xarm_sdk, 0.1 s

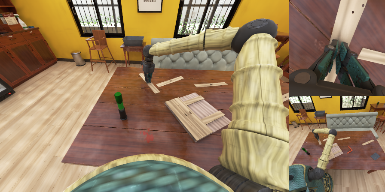R 796 -183 84, 1 0 -100, 25 -97 0, 7. Base. Camera 131 -17 548, 71 -14 -69, -20 -98 0
arm.set_servo_cartesian([796.1, -182.8, 84.1, 179.8, -0.3, 14.5])
arm.set_gripper_position(54)
base.move(0.0, 0.0, 0.0)

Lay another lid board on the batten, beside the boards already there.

arm.set_servo_cartesian([752.8, -218.3, 83.7, 180.1, 0.1, 14.1])
arm.set_gripper_position(3)
base.move(-0.1, 0.0, 0.0)
